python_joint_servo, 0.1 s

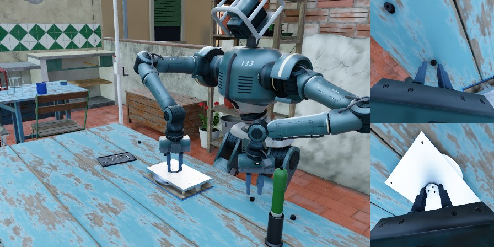R joints 97 12 -121 97 -86 60 -155, 409 -20 44, 0 0 -100, -84 54 0, 30. L joints 66 72 -92 131 -113 76 -73, 306 270 38, 0 0 -100, 70 -71 0, 26. Torso joints 358. Base. Camera 1112 856 567, -62 -72 -30, -76 65 1
right.servo_j([1.698, 0.205, -2.113, 1.699, -1.502, 1.046, -2.702])
right.gripper.move(0.030)
left.servo_j([1.143, 1.255, -1.606, 2.286, -1.966, 1.331, -1.280])
left.gripper.move(0.026)
torso.move(0.358)
base.move(0.000, 0.000, 0.000)

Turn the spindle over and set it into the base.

right.servo_j([1.693, 0.208, -2.115, 1.699, -1.503, 1.042, -2.705])
right.gripper.move(0.024)
left.servo_j([1.124, 1.239, -1.615, 2.262, -1.988, 1.312, -1.280])
